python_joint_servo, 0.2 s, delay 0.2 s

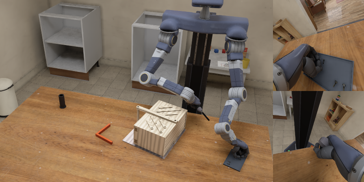R joints 24 36 -90 88 78 -94 -71, 212 -7 90, -21 -20 -96, -79 62 4, 0, tips 35 64 103, 20 38 67, 6 37 67, -9 33 63, -22 31 61. L joints 20 35 -45 47 -13 -94 136, 507 341 -2, 15 13 -98, 43 -90 -5, 0, tips 18 -37 106, 19 -56 108, 6 -44 74, -10 -40 66, -21 -39 60. Torso joints 652. Base. Camera 1864 80 1230, -81 -23 -53, -28 96 2
right.servo_j([0.415, 0.633, -1.568, 1.539, 1.357, -1.634, -1.231])
right.gripper.move(0.000)
right.move_thumb(0.035, 0.064, 0.103)
right.move_index(0.020, 0.038, 0.067)
right.move_middle(0.006, 0.037, 0.067)
right.move_ring(-0.009, 0.033, 0.063)
right.move_little(-0.022, 0.031, 0.061)
left.servo_j([0.346, 0.602, -0.780, 0.818, -0.221, -1.632, 2.368])
left.gripper.move(0.000)
left.move_thumb(0.018, -0.037, 0.106)
left.move_index(0.019, -0.056, 0.108)
left.move_middle(0.006, -0.044, 0.074)
left.move_ring(-0.010, -0.040, 0.066)
left.move_little(-0.021, -0.039, 0.060)
torso.move(0.652)
base.move(0.000, 0.000, 0.000)

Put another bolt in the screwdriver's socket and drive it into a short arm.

right.servo_j([0.419, 0.633, -1.569, 1.546, 1.356, -1.632, -1.231])
right.move_thumb(0.034, 0.064, 0.102)
right.move_index(0.021, 0.044, 0.058)
right.move_middle(0.005, 0.044, 0.060)
right.move_ring(-0.010, 0.044, 0.054)
right.move_little(-0.023, 0.041, 0.046)
left.servo_j([0.345, 0.601, -0.780, 0.810, -0.221, -1.628, 2.370])
left.move_thumb(0.018, -0.039, 0.105)
left.move_index(0.020, -0.049, 0.106)
left.move_middle(0.006, -0.044, 0.071)
left.move_ring(-0.010, -0.040, 0.064)
left.move_little(-0.021, -0.040, 0.058)
